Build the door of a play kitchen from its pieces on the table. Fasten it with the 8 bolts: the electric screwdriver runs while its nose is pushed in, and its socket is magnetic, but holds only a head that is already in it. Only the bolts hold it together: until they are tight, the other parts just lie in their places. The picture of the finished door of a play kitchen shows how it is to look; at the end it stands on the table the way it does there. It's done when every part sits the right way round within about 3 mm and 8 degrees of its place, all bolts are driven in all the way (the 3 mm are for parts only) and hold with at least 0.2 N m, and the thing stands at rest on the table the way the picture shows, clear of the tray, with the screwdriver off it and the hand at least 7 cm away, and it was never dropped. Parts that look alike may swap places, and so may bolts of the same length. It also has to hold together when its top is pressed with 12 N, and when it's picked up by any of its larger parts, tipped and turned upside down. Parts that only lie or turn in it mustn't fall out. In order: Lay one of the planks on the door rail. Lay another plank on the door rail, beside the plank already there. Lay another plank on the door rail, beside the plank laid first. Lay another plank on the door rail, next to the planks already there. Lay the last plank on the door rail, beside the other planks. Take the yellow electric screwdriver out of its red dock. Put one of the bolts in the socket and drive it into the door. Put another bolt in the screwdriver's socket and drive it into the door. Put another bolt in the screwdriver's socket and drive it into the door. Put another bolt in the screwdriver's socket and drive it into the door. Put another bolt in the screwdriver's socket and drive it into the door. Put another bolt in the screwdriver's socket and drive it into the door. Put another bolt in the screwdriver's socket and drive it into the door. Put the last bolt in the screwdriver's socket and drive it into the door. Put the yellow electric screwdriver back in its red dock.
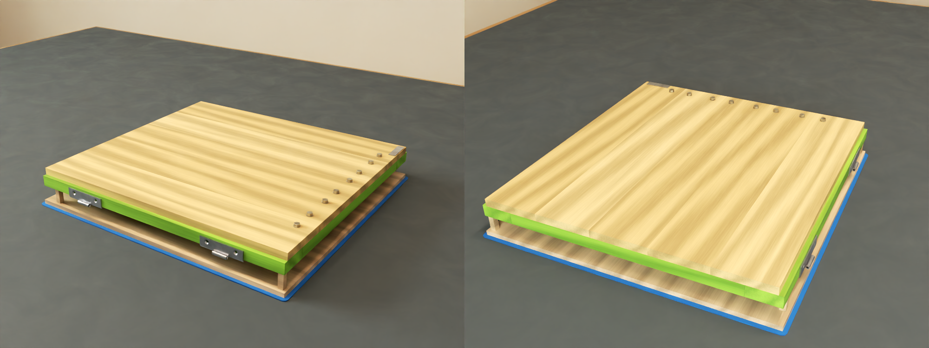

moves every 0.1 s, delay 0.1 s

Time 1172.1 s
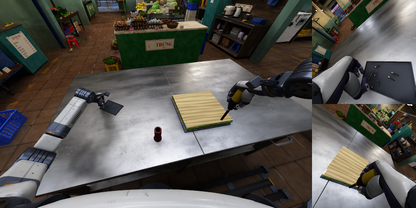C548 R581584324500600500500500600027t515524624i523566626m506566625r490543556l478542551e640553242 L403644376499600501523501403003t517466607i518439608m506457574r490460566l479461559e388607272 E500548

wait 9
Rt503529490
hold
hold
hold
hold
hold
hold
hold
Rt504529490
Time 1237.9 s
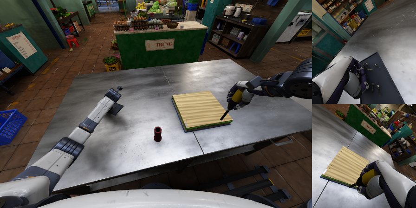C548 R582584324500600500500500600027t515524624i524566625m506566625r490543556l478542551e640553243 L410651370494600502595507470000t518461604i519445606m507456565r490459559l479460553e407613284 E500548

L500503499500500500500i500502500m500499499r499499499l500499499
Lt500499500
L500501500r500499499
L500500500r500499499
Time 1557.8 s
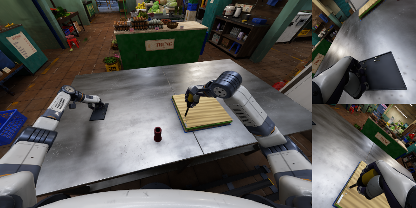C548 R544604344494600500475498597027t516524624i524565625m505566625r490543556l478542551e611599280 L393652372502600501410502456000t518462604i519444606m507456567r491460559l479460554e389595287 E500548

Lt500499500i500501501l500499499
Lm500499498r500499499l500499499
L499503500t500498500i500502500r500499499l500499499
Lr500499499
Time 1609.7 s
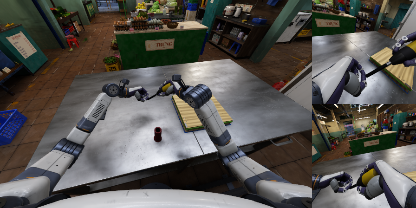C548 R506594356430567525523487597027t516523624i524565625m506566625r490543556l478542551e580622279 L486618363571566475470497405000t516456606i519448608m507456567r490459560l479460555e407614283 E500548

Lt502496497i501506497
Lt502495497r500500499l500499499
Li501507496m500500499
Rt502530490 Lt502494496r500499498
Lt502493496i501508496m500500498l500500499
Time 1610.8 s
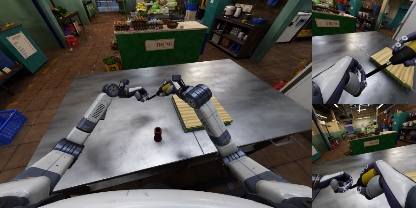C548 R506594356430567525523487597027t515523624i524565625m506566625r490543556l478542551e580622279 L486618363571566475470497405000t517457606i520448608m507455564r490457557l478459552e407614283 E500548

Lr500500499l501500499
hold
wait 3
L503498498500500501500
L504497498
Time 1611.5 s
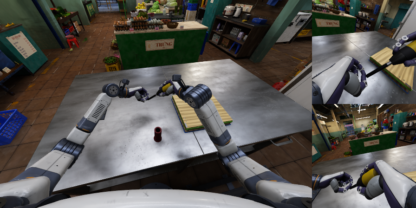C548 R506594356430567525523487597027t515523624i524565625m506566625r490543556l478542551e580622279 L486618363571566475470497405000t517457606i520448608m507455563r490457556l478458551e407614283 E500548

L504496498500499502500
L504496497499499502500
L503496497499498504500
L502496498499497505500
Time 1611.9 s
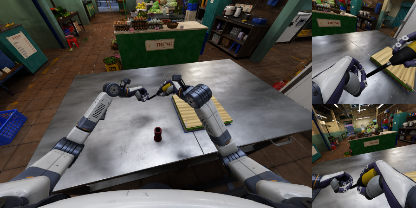C548 R506594356430567525523487597027t515523624i524565625m506566625r490543556l478542551e580622279 L487618363569568476471495404000t517457606i520448608m507455563r490457556l478458551e407613284 E500548

hold
Lt502490494
L503498498501502497500
L503498499502504494500
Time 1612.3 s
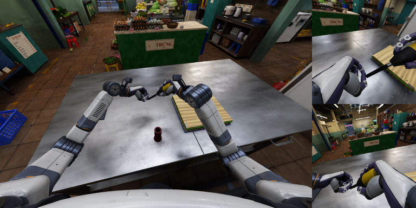C548 R506594356430567525523487597027t515523624i524565625m506566625r490543556l478542551e580622279 L487617363567571477474493404000t517456606i520448608m507455563r490457556l478458551e407613284 E500548

L503499499502504495500
L502498499501502497500
hold
hold
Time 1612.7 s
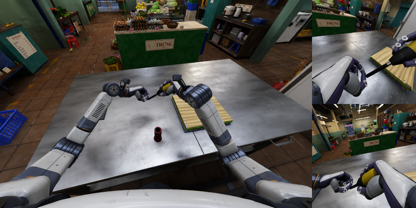C548 R506594356430567525523487597027t515523624i524565625m506566625r490543556l478542551e580622279 L487618363570567476470496405000t517456606i520448608m507455563r490457556l478458551e407614284 E500548

Li501510494
Rm500488495
Li501511493
Lt502490493
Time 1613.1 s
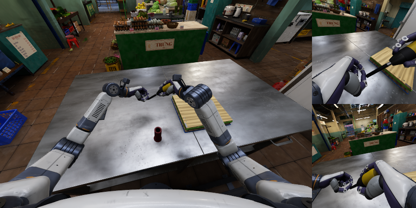C548 R506594356430567525523487596027t515523624i524565625m506566625r490543556l478542551e580622279 L487618363570567476470496405000t517456606i520448608m507455563r490457556l478458551e407614284 E500548

Ri499490497 Lt502491494i501510494
L502499498t502493495i501508495
L500501499t501495497i500506496
L499503499t502497498i501504497m500499499r499499499l500499499
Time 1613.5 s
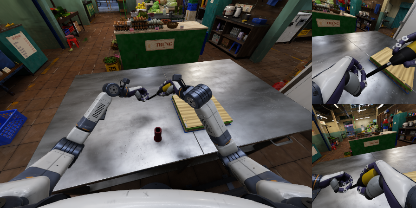C548 R506594356430567525523487596027t515523624i524564625m506566625r490543556l478542551e580622279 L487618363570567476470497405000t516456606i519448608m507455563r490457556l478458551e407614284 E500548

L498504500t502499499i501503498m500500502r500500501l500500501
L497504500m500501504r500501503l500501503
L496505501i500503499m500501505r500502505l501502504
L495506502m500501504l501501503
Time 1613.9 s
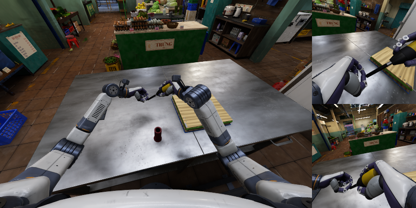C548 R505595356430567525523487597027t515523624i524565625m506566625r490543556l478542551e580622279 L486619363570567476470497405000t517457606i519448608m507456565r490458558l478459553e407614283 E500548

L494507502m500500503r500501503l501501502
L493506502
L494505502i500502499l500500501
Rt504530490 L496502501m499500502r500500501l500500501
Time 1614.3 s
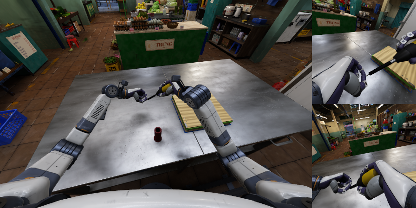C548 R505595356430567526523487596027t515524624i524565625m506566625r490543556l478542551e580622278 L483622364570567475470497405000t516457606i519449608m507456569r490459562l479460555e406614282 E500548

L499501500l500500501
Ri498489497 Lr500500501
Lm500500501l500500501
hold
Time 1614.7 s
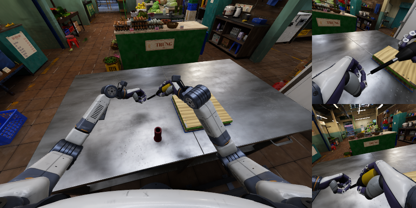C548 R505595356430567526523487596027t515524624i524565626m506566625r490543556l478542551e580622278 L483622365570567476470497405000t516457606i519449608m506457571r490459563l479460557e406614282 E500548

hold
hold
hold
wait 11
Rt504530489
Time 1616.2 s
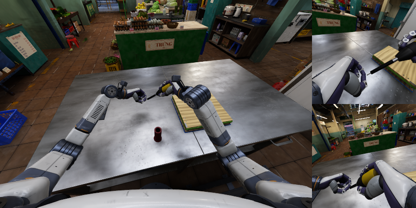C548 R505595356430567526523487596027t515524624i524565626m506566625r490543556l478542551e580622278 L483622365570567476470497405000t516457606i519449608m506457571r490459563l479460557e406614282 E500548

hold
hold
Rt504530490
hold
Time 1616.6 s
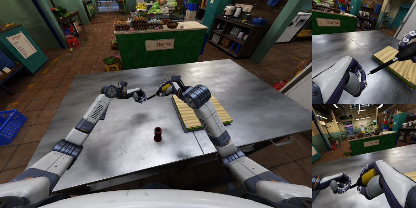C548 R505595356430567526523487596027t516524624i524565626m506566625r490543556l478542551e580622278 L483622365570567476470497405000t516457606i519449608m506457571r490459563l479460557e406614282 E500548

hold
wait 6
Rt503530490
hold
hold
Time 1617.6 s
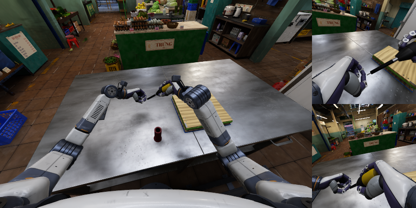C548 R505595356430567526523487596027t516524624i524565626m506566625r490543556l478542551e580622278 L483622365570567476470497405000t516457606i519449608m506457571r490459563l479460557e406614282 E500548

hold
hold
hold
Ri498488496
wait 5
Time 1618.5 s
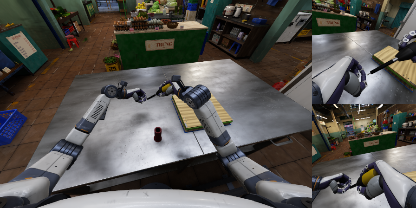C548 R505595356430567526523487596027t516524624i524565625m506566625r490543556l478542551e580622278 L483622365570567476470497405000t516457606i519449608m506457571r490459563l479460557e406614282 E500548

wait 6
Rt502530490
hold
hold
Rt503530490
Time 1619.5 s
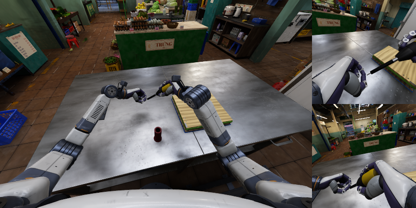C548 R505595356430567526523487596027t515524624i524565625m506566625r490543556l478542551e580622278 L483622365570567476470497405000t516457606i519449608m506457571r490459563l479460557e406614282 E500548

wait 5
Rt504530490
hold
hold
hold
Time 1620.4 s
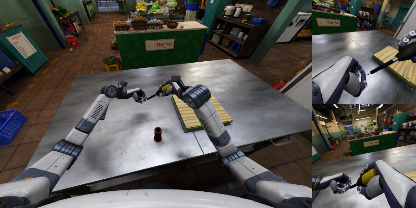C548 R505595356430567526523487596027t516524624i524565625m506566625r490543556l478542551e580622278 L483622365570567476470497405000t516457606i519449608m506457571r490459563l479460557e406614282 E500548

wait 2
R501498499 L498500500
R506495498500499499500 L488501503t501501500i500500499m500500501r500500501
R513491497499498497500 L474503506501501502500t501505500i499495500m500500502r500500502l500500501
R517493498498497494500 L461506508503503506500t501509501i499492500m500500502r500500502l500500502
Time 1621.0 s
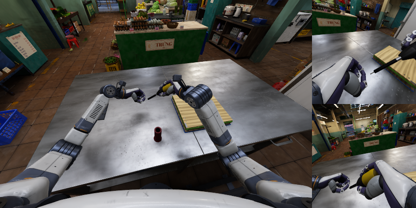C548 R507594356431567525522487597027t516524624i524565625m506566625r490543556l478542551e581622279 L479623365570567476470497405000t517458606i519448608m506457571r490459563l479460557e406614282 E500548

R518497499498495490500 L454508509505505509500i499493500m500500502r500500502
R519501499497493488500 L451509509506505511500t500505500m500500502l500501501
R518501499497493488500 L451508508507506512500
R518502499497493488500 L450509507507506512500
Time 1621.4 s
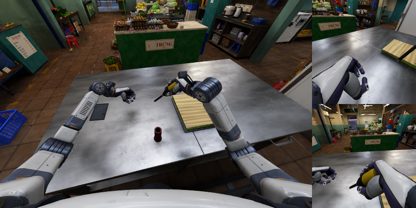C548 R516594355441579517512488599027t516524624i524565625m506566625r490543556l478542551e590615282 L457627369557579477463500407003t517466606i518440608m506457574r490459566l478461559e397608282 E500548

R518503500497493488500 L449510507507506513500
R518502500497493488500 L450510506507506512500
R518501499498494488500 L449508507507506512500
R518500500498494488500 L448506507508505512500
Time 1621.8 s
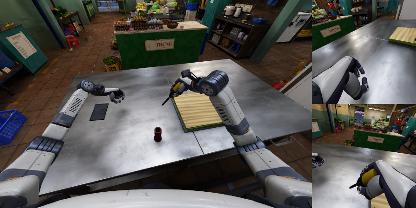C548 R524595354454588508500491600027t516524624i524565625m506566625r490543556l478542551e596609285 L435631372540590481455502411003t517466606i518440608m506457574r490459566l478461559e391603281 E500548

R519499500498493487500 L449505507508505512500
R519499500499493487500 L449504507508506511500
R518499500500493488500 L449501508509506511500
R517499499500493488500 L450499508509506511500
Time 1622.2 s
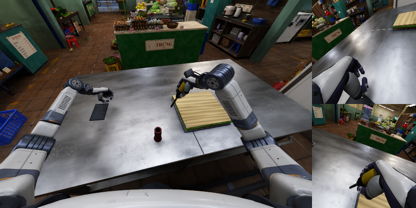C548 R533596354470595503489493599027t516524624i524565625m506566625r490543556l478542551e601603287 L413633376524597490447504415003t517466606i518440608m506457574r490459566l478461559e387598281 E500548

R517498499500493488500 L450498508509506511500
R518499499500494487500 L451500506509505511500
R517501500499494488500 L454504505509505510500
R515506500499495490500t502530490 L463512504507504508500
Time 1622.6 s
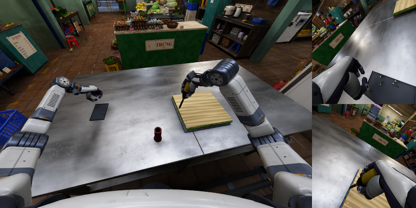C548 R540596354486599501480496598027t516524624i524565625m506566625r490543556l478542551e604598288 L394634379510599500441506420003t517466606i518440608m506457574r490459566l478461559e385594282 E500548

R512513499500496492500 L476520503504503505500
R507516499 L489524501502501503500
R503515500500499498500 L497523500
R500508500 L501515499
